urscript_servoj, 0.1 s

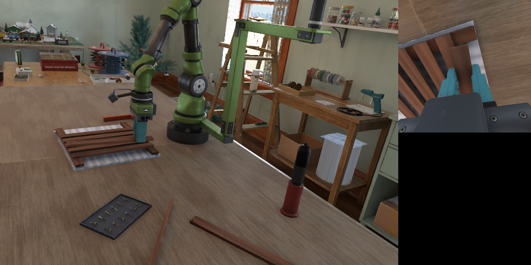R joints -7 6 19 139 -15 40 -159, 241 108 68, 1 0 -100, 5 100 0, 25. Camera 584 1042 476, -49 -80 -36, -87 48 11
servoj([-0.1143, 0.1077, 0.3259, 2.4186, -0.2584, 0.7063, -2.7738])
rq_move(188)

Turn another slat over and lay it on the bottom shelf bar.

servoj([-0.1606, 0.1552, 0.3621, 2.4428, -0.2678, 0.6271, -2.7476])
rq_move(255)
